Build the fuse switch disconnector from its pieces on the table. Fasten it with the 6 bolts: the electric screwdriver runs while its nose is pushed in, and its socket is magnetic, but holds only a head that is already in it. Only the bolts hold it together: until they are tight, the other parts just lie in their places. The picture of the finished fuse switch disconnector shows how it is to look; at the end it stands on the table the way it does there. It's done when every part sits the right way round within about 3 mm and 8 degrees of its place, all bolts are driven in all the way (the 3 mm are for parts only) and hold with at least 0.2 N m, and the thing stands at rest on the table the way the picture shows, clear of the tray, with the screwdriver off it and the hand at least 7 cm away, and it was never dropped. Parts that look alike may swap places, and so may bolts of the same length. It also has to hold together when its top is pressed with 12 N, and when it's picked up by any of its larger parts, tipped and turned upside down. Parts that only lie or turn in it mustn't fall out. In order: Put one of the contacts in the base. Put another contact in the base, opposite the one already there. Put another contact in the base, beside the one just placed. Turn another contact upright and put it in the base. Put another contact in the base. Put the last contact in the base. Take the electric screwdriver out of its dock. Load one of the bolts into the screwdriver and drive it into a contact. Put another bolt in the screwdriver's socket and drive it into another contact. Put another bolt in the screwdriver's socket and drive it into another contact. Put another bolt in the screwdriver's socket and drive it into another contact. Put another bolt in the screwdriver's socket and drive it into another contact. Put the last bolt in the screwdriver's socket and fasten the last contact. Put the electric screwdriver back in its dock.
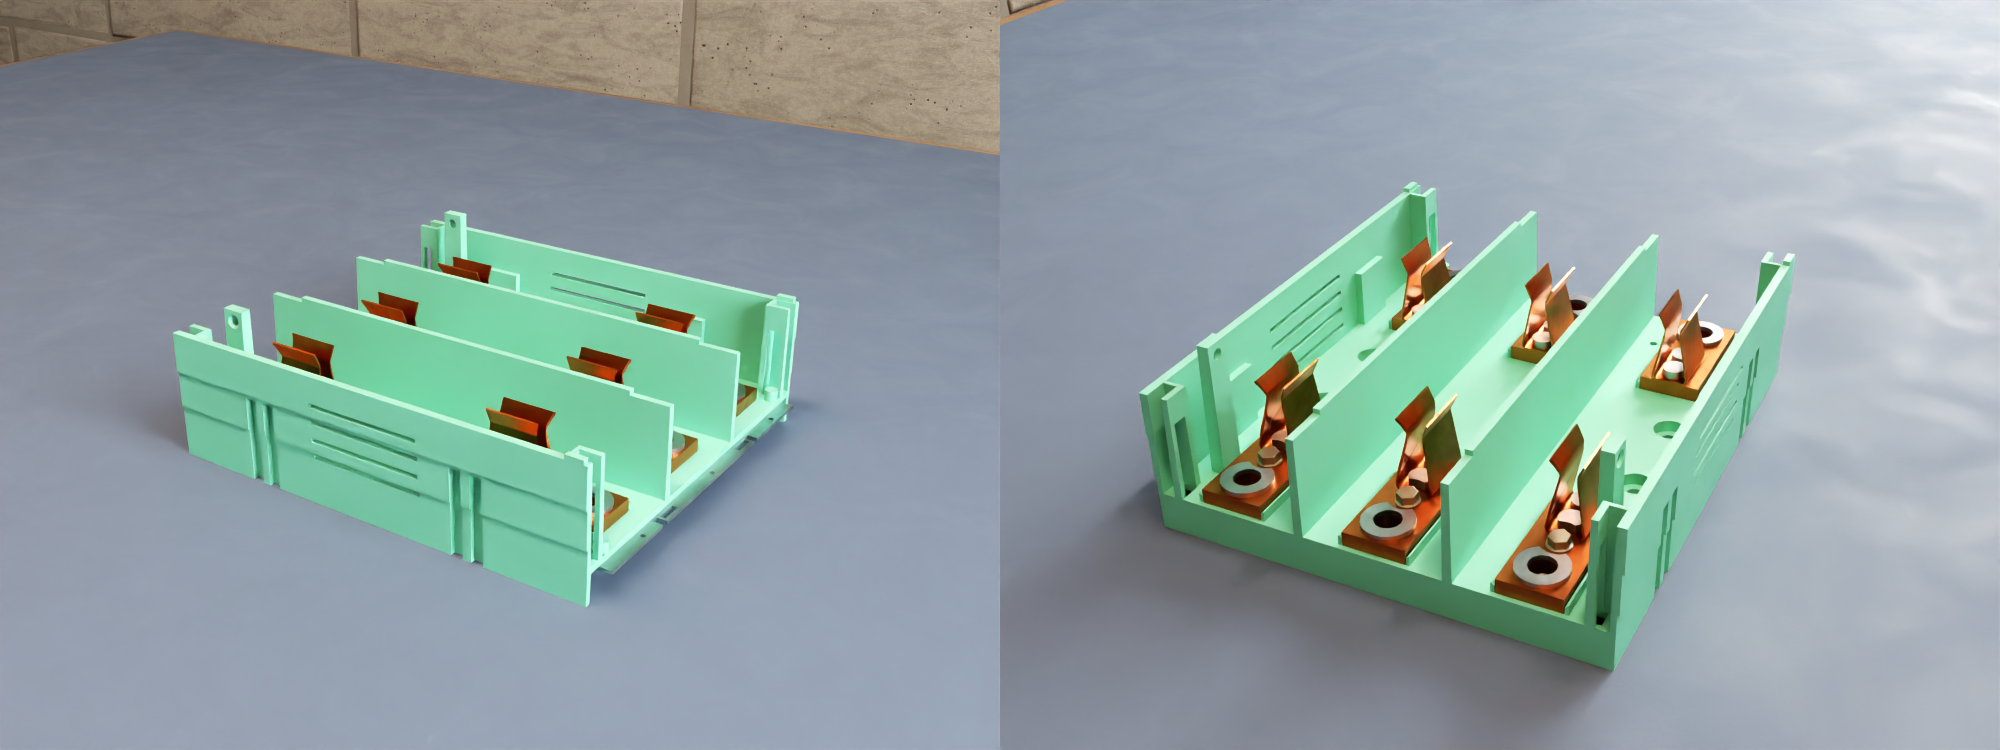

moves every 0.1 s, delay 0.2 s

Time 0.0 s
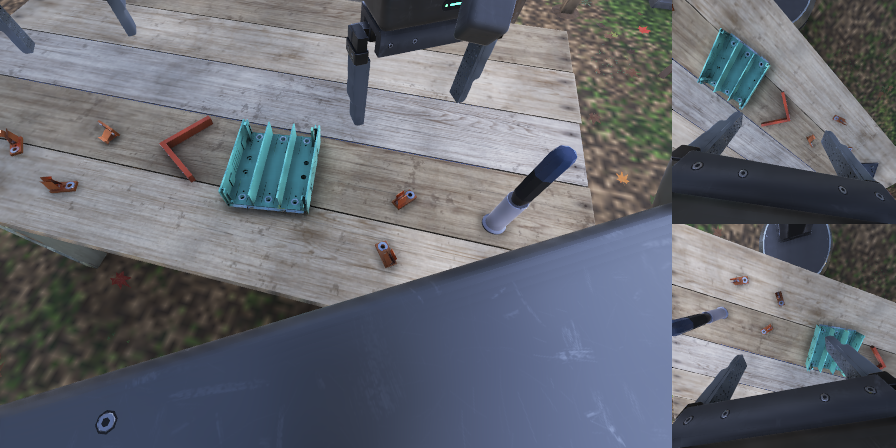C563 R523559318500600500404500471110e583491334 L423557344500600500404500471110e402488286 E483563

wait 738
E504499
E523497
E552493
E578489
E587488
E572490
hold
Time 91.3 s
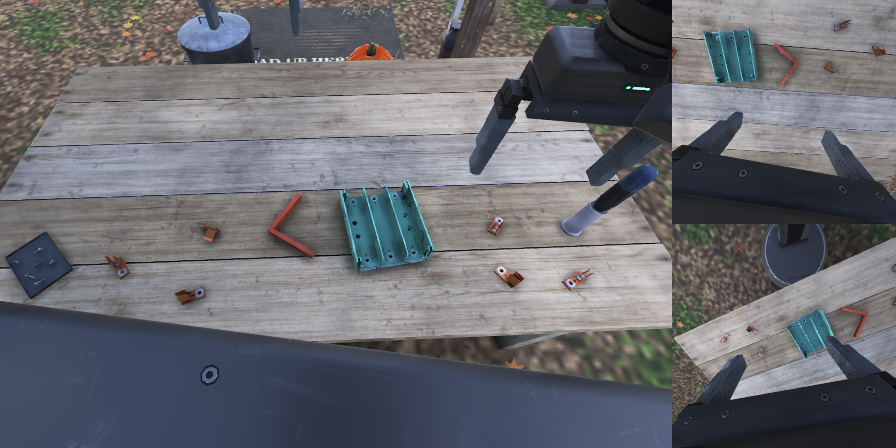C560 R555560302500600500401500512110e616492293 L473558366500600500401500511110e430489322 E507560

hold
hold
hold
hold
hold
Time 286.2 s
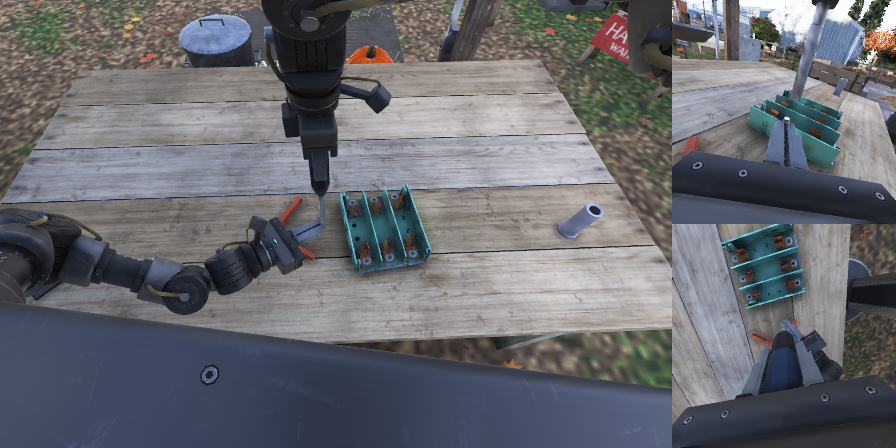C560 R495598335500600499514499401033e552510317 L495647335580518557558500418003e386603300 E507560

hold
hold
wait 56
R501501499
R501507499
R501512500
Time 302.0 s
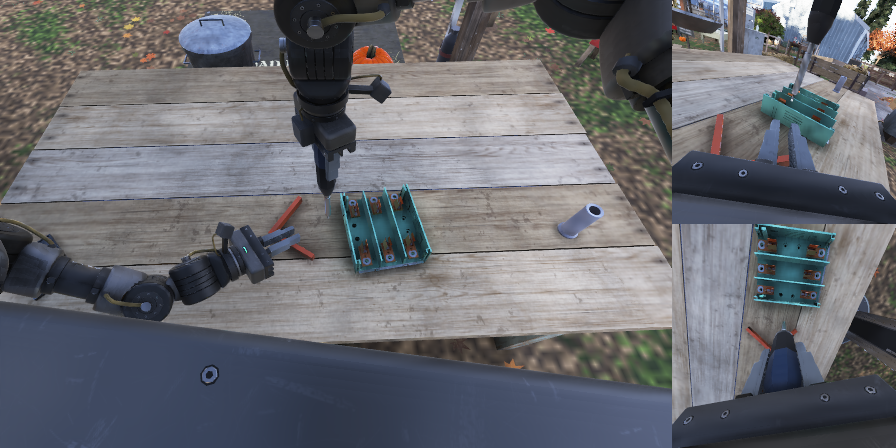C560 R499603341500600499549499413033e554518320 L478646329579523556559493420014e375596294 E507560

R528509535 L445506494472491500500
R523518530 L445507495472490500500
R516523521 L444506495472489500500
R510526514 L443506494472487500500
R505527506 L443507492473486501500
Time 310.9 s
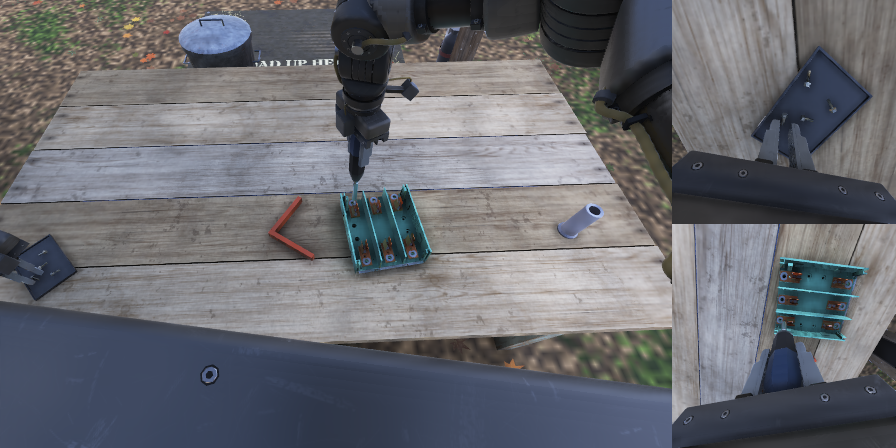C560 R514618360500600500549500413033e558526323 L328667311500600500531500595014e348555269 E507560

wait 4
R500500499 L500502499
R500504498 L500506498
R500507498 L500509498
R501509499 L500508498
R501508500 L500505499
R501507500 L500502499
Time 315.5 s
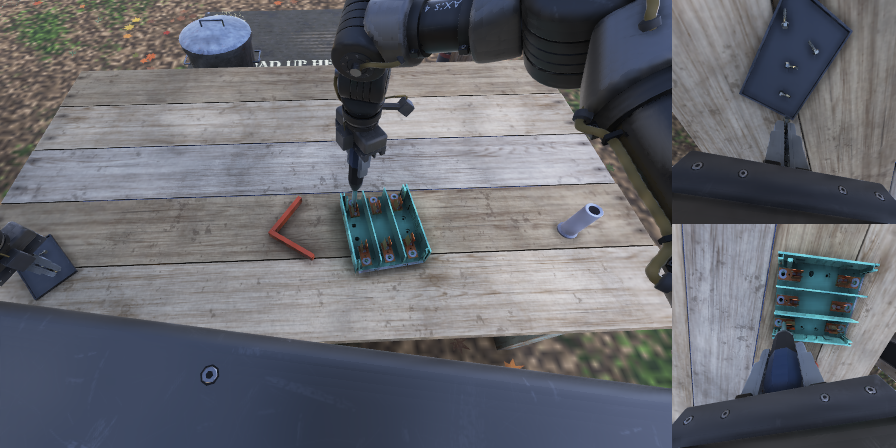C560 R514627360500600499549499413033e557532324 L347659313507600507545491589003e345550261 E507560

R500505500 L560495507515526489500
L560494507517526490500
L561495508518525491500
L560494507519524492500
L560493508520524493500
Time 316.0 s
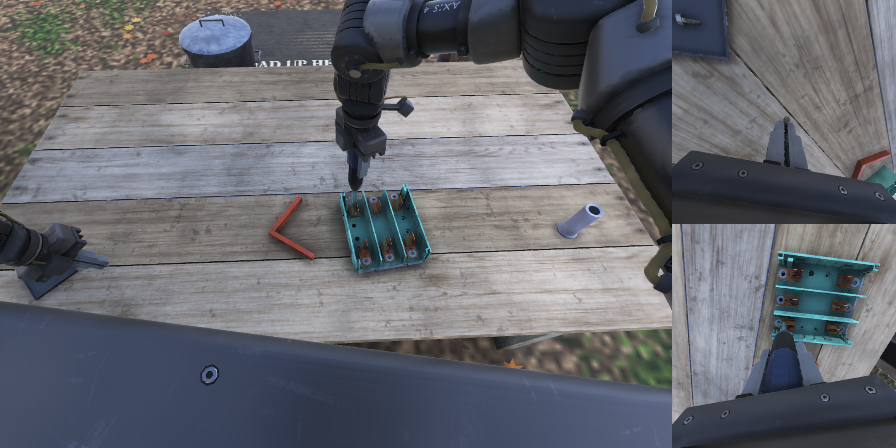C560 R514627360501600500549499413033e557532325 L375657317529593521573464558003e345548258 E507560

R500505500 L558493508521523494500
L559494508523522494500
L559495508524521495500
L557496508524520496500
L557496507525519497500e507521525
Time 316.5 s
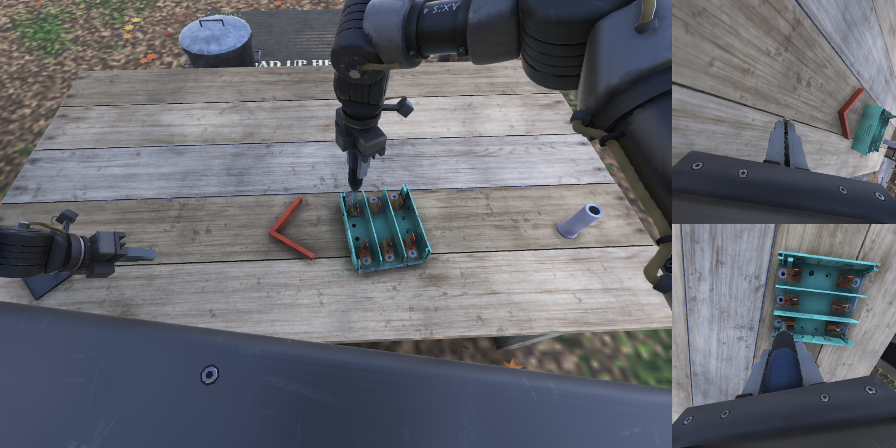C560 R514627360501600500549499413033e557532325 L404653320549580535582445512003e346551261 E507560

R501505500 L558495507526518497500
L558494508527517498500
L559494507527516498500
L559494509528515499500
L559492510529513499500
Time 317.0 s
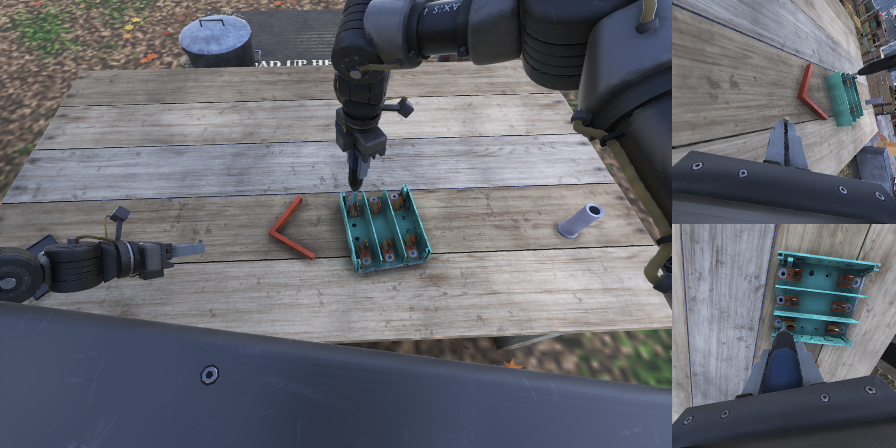C560 R514627360500600500549499413033e558532325 L431651324565560546576446463003e349562273 E507560

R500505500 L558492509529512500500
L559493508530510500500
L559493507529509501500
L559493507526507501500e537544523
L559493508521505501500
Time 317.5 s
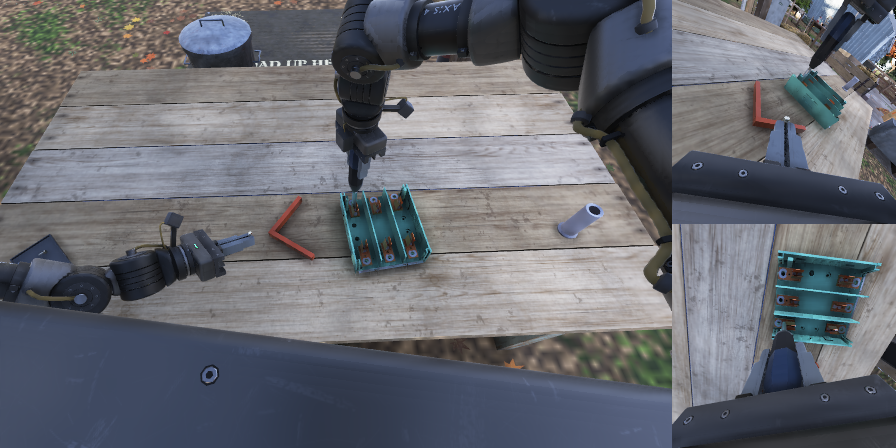C560 R514628360500600500549499413033e558533325 L459647328576536554564473428003e360581286 E507560

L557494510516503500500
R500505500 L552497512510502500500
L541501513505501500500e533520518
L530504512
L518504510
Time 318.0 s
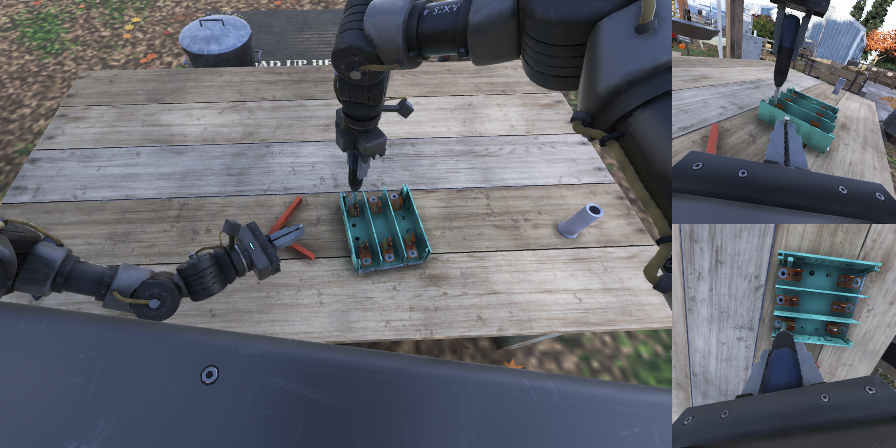C560 R514628360500600500549499413033e558533325 L486644332580518557558499418003e378599295 E507560

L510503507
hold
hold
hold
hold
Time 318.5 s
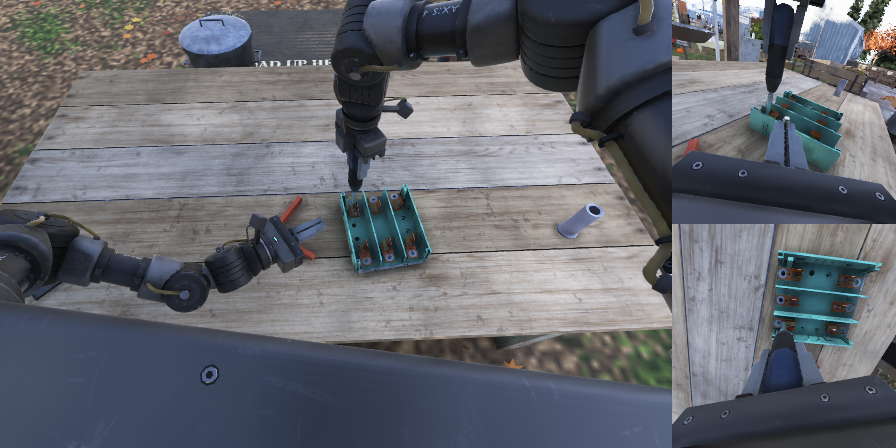C560 R514628360500600499549499413033e557533325 L495646336581518557557500418003e386603300 E507560

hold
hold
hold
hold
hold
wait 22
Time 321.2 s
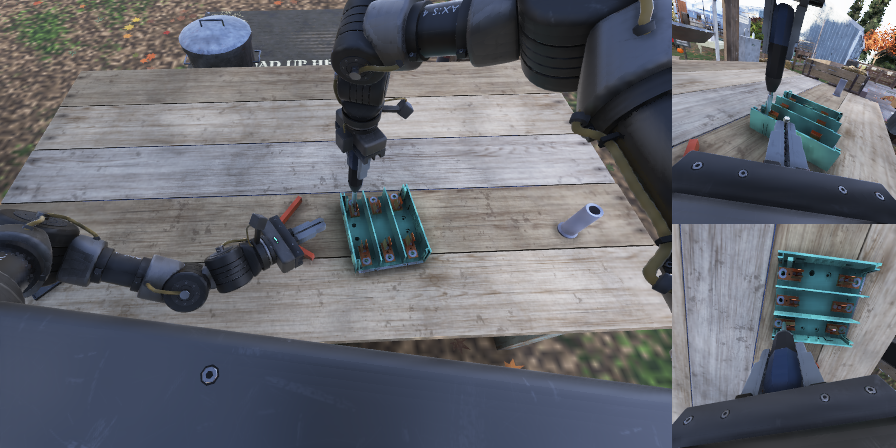C560 R514628360501600500549499413033e557533325 L495646336581518557557500418003e386603300 E507560

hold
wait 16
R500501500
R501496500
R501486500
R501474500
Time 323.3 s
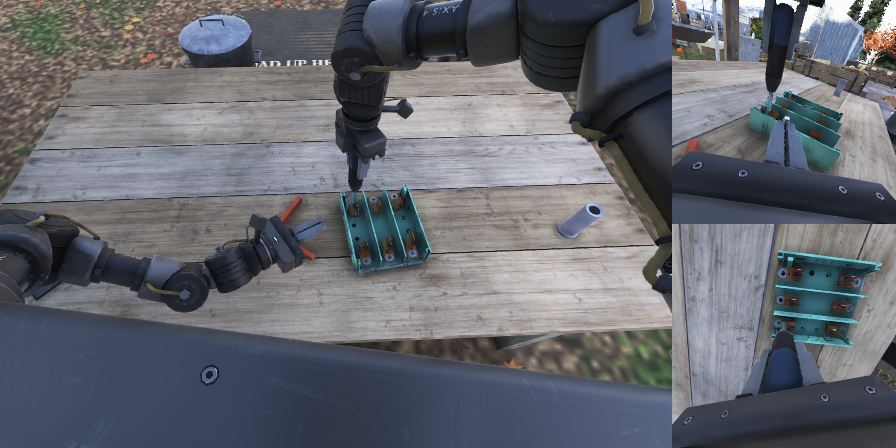C560 R514628360501600500549499413033e558533325 L495646336581518557557500418003e386603300 E507560

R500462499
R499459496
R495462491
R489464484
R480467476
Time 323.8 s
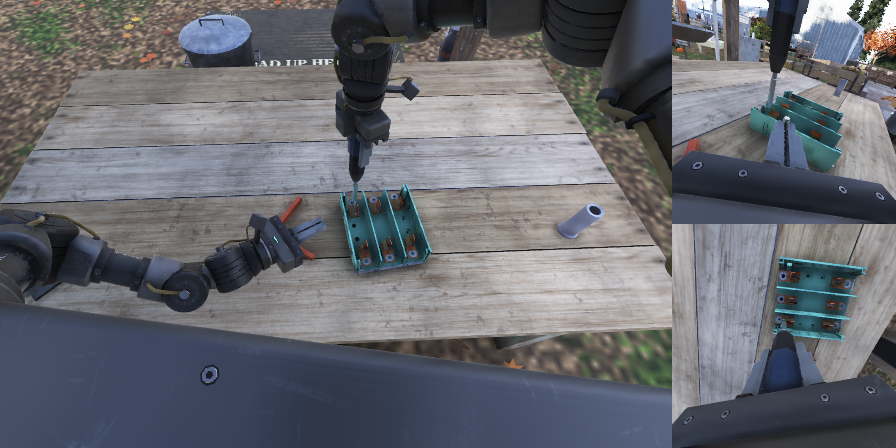C560 R514616359500600500549500413033e559525323 L495646336581518557557500418003e385603300 E507560

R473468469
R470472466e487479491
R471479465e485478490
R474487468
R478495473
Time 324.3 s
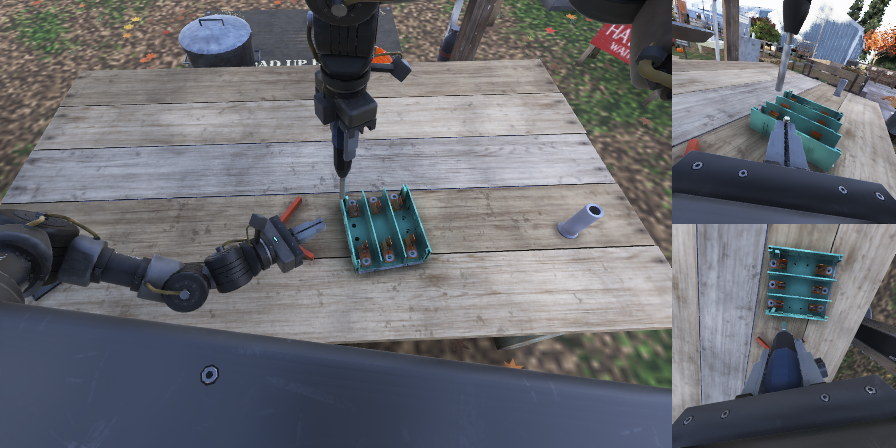C560 R505601348500600500549500413033e557514319 L495646336581518557557500418003e386603300 E507560

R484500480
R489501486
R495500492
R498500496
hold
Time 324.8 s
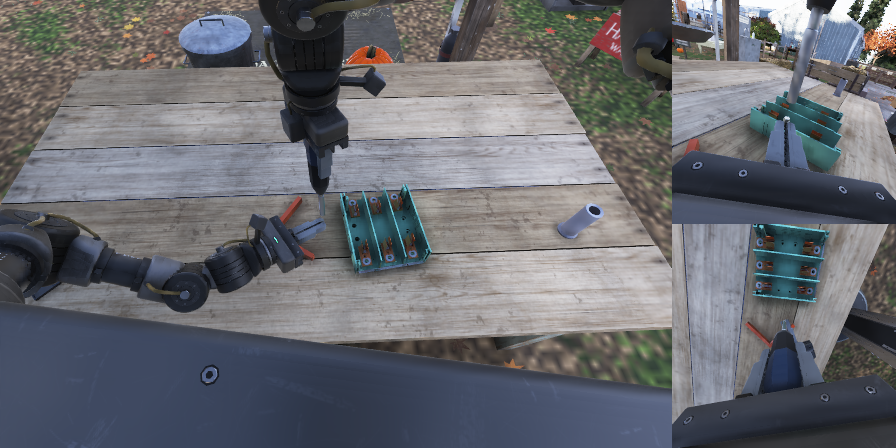C560 R495598336501600500549500413033e551511317 L495646336581518557557500418003e386603300 E507560

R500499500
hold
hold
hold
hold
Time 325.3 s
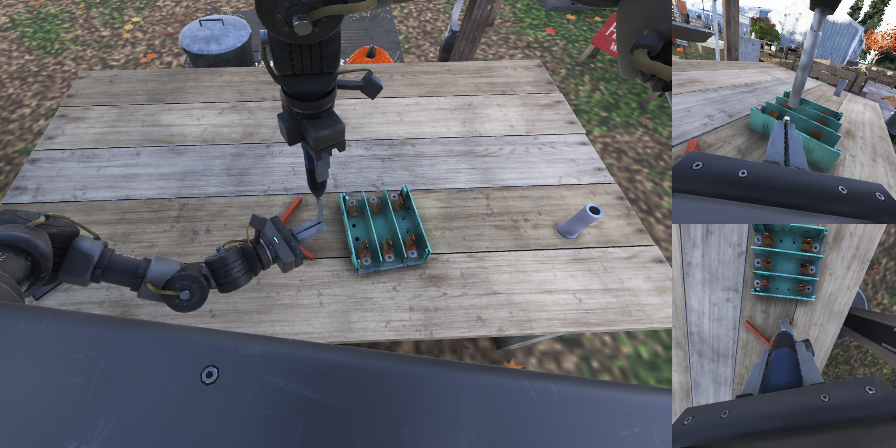C560 R494599335500600500549499413033e550511317 L495646336581518557557500418003e386603300 E507560

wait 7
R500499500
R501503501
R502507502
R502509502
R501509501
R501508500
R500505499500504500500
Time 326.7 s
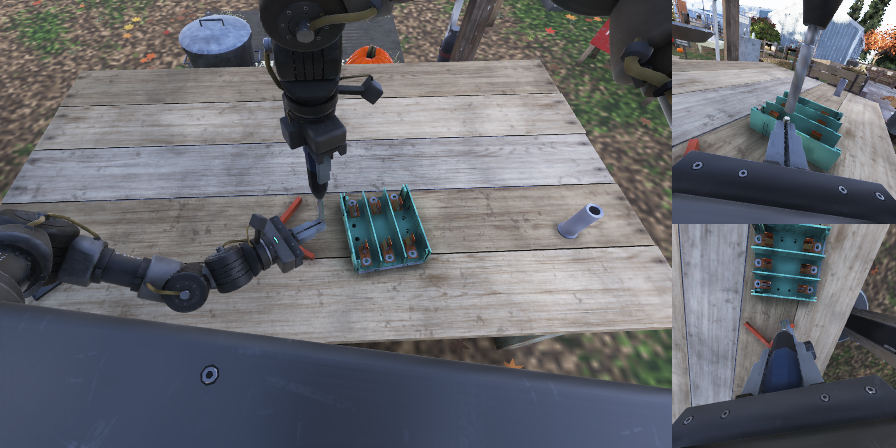C560 R495602336500600500549499413033e551513318 L495646336581518557557500418003e386603300 E507560

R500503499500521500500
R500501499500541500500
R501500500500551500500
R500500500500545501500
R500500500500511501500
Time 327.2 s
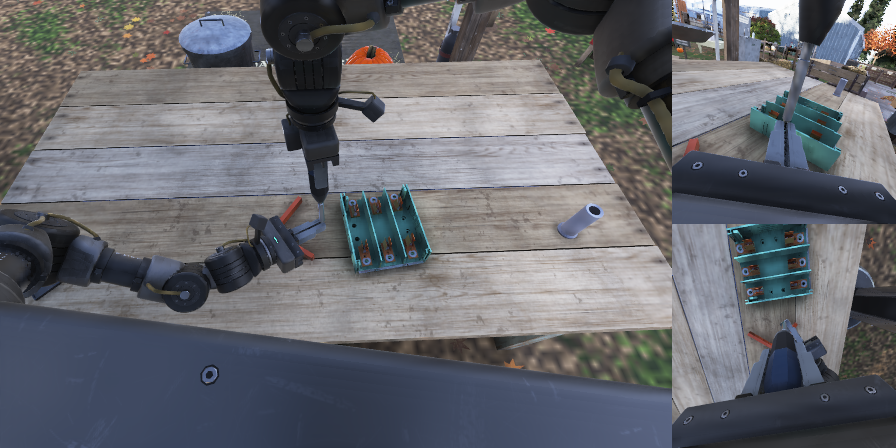C560 R495604336500600500525500403033e551517319 L495646336581518557557500418003e386603300 E507560

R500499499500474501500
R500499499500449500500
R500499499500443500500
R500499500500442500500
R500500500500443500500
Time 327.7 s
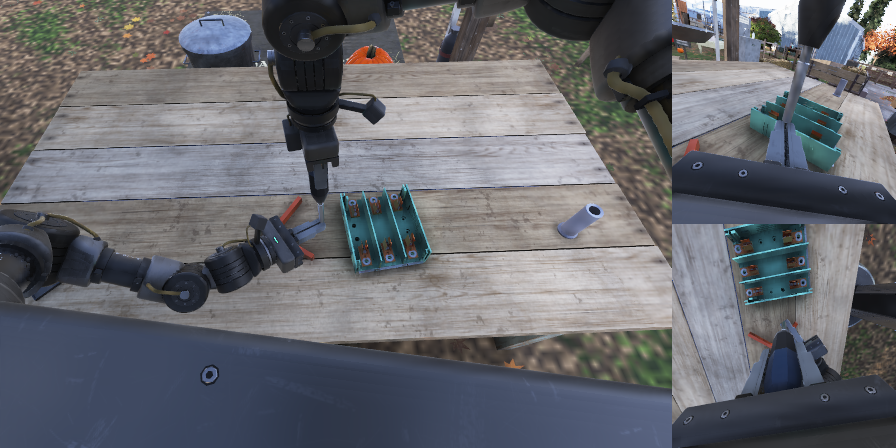C560 R495605336500600500523500403033e552518320 L495646336581518557558500418002e386603300 E507560

R500500500500447500500
R500500499501453500500
R500500499501482500500
R500500499500519500500
R501500500500534500500
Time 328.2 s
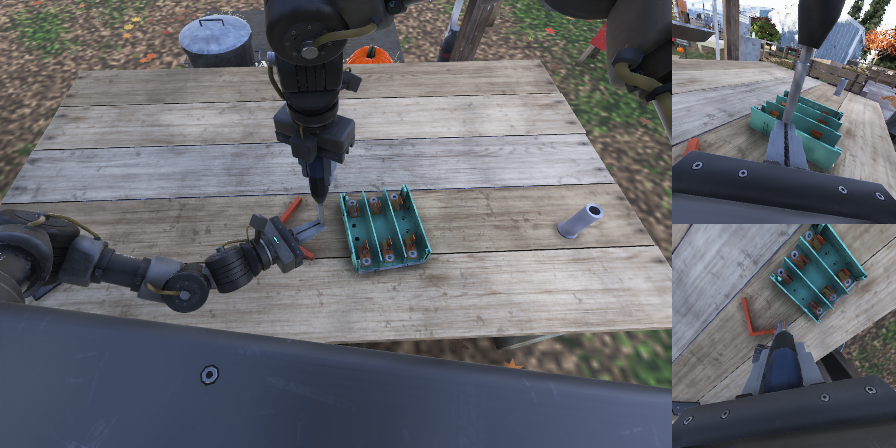C560 R495605336500600500593500462033e550513318 L495646336580518557558500418003e386603300 E507560

R501500500500523500500
hold
R500500499
hold
Re505522508
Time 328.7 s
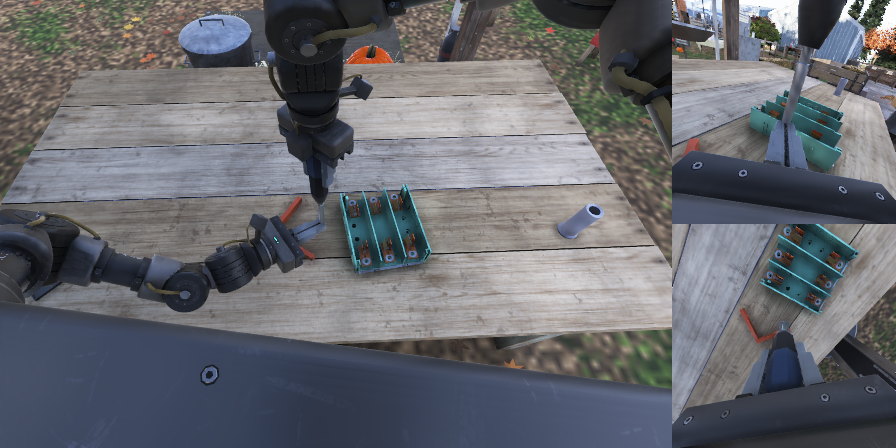C560 R495605336500600500577500436033e551515319 L495646336581518556557500418002e386603300 E507560

hold
hold
hold
hold
L500498499
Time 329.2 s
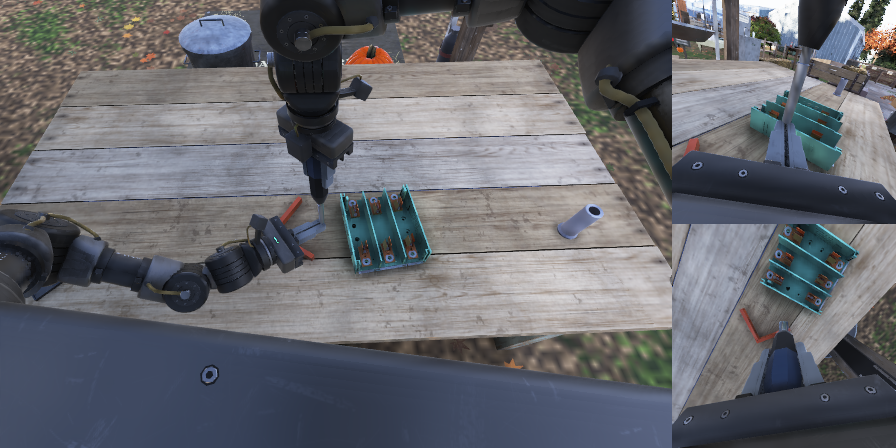C560 R495605336500600500577500436033e552521321 L495647336581518556557500418002e386603299 E507560

hold
hold
hold
hold
hold
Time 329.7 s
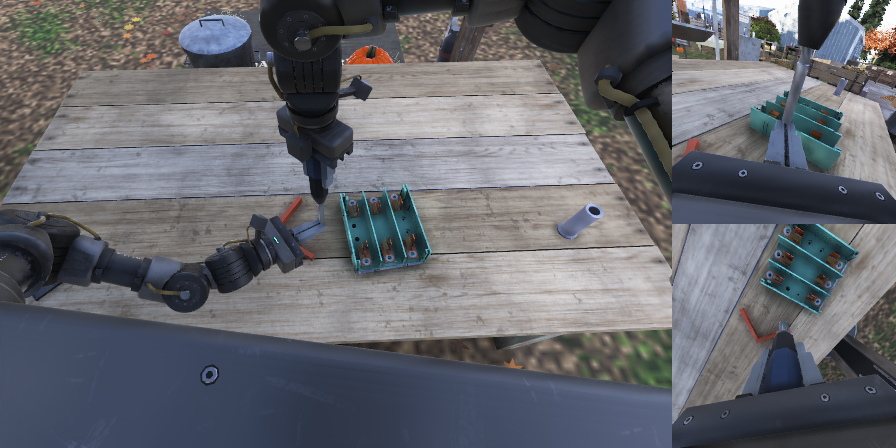C560 R495605336500600500577499436033e552521321 L495647336580518556557500418002e386603300 E507560

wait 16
L500500500500500500514
L500500500500500500512
hold
hold
hold
hold
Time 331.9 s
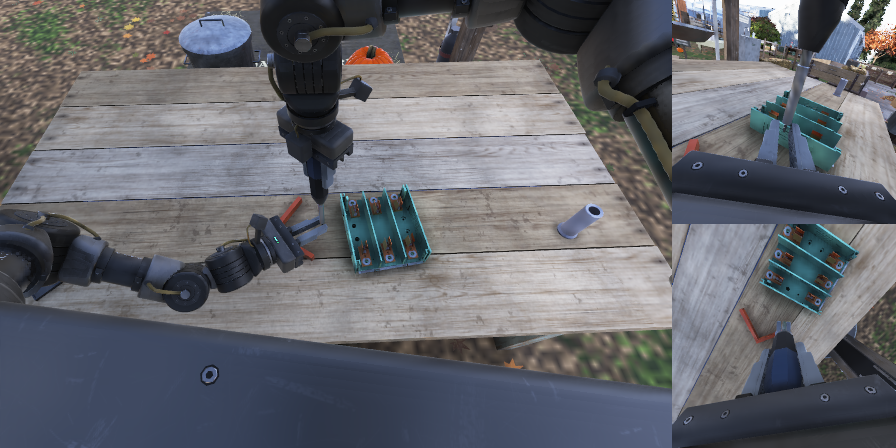C560 R495606336500600500577499436033e552521321 L495646336581518556557500418014e386603300 E507560

L498500498
L494500495
R502498499 L485499490
R507498497e508495500 L472498484497499499500
R515498493e516490499 L460498482493498498503
R527499487e528484498 L451500485485497496500
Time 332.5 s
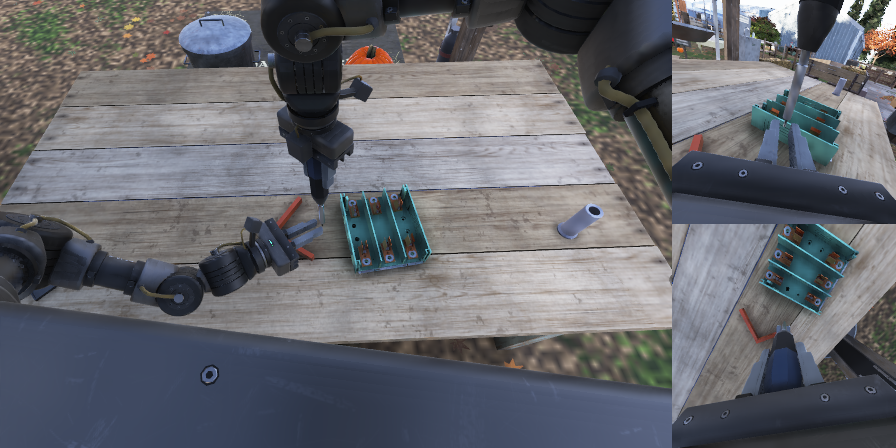C560 R495606336500600500577499436033e552521321 L492646333581518556557500418014e384603298 E507560

R539500481e538485499 L446502489478495495496
R548502477 L444504492470492493500
R548505478 L448504493465489492500
R539510482 L450505494462487492500
R526515488 L448506494461484492500
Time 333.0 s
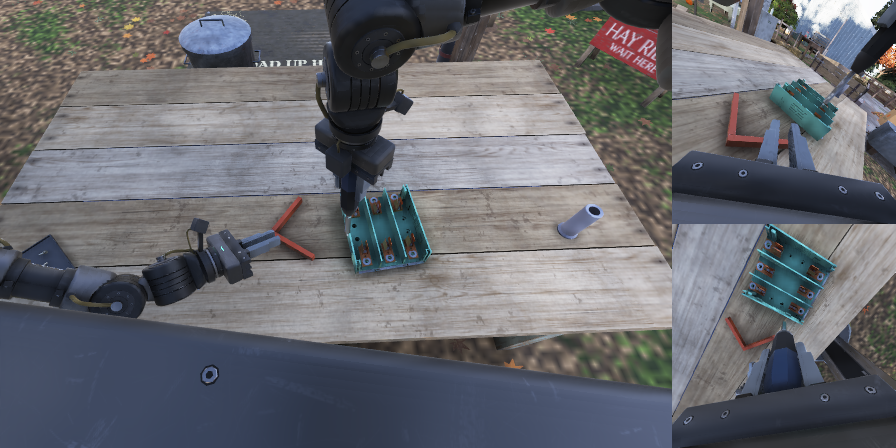C560 R509606330500600500577500436033e566516321 L470647328578528556562474426014e366589289 E507560

R512522494 L446507494461482492500
R503525498 L445507494462480493500
R499520499 L446506494463479493500
R499512499e497507502 L446505493464477494500
L445504492465475495500
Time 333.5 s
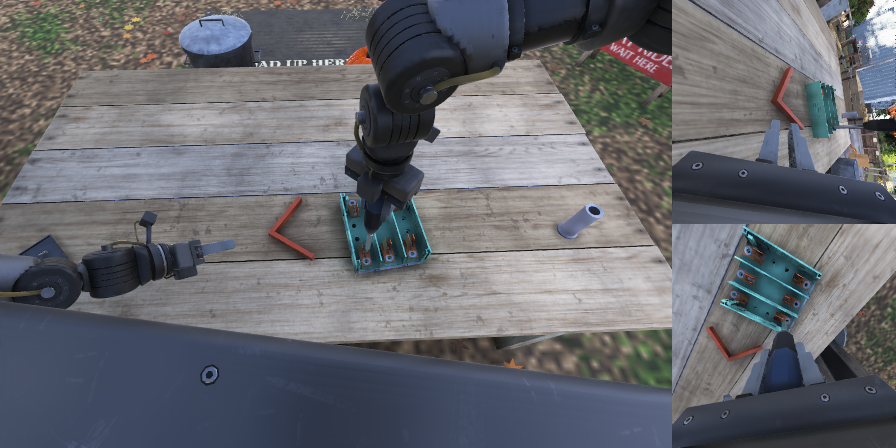C560 R520616325500600500577499436033e577523323 L442650325568554549569430482013e353570278 E507560

L445504491467474496500
L446504491468472497500
L446505492468470497500
L449505493470469498500
R500499500 L450506493471468499500
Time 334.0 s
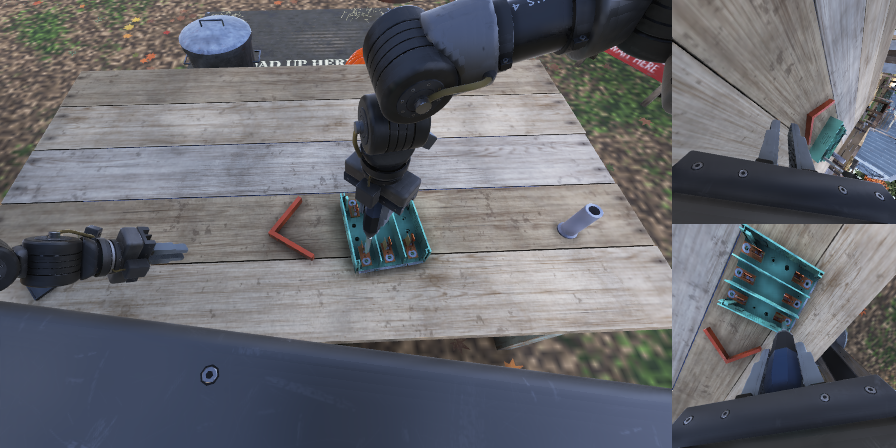C560 R520618324500600500577500436033e576525323 L416652321554574540555433550013e347555265 E507560

L451507492473467501500
L449507492474466502500
L447506492476465503500
L444505493478463503500
L445505493479463504500
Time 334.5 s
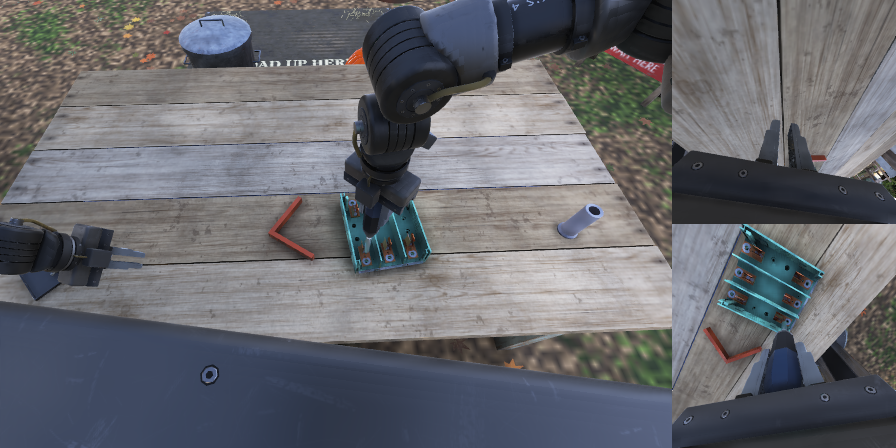C560 R520618324500600500577499436033e575525323 L394655317538588528518463591013e345549259 E507560

L446504493480462506500
L448503493482462507500
L448503492484462509500
L447504493486463509500
L446505493488465509500
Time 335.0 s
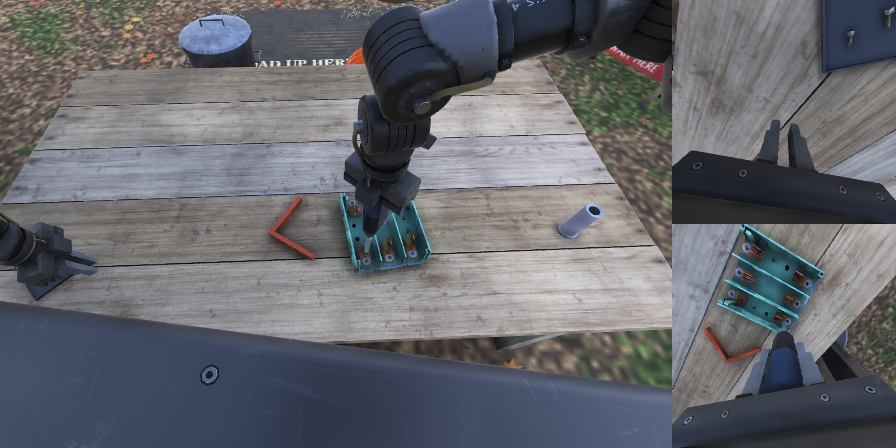C560 R520618324500600500577499436033e576525323 L367657313519597514460494592013e345548258 E507560

L446509493492472508500
L449513493494479507500
L459517495497488505500
L471518497498494503500
L484516499
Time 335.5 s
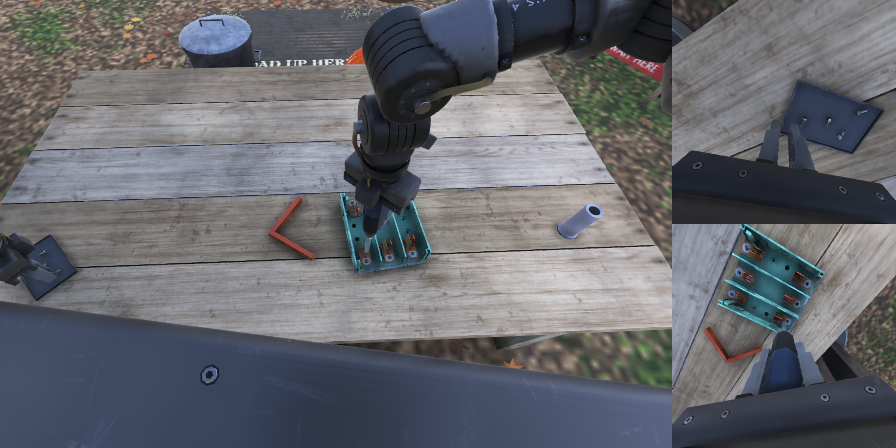C560 R520618324500600500577499436033e576525323 L342660309502600502420501560013e346550262 E507560

L493511501
L499506501
hold
hold
hold
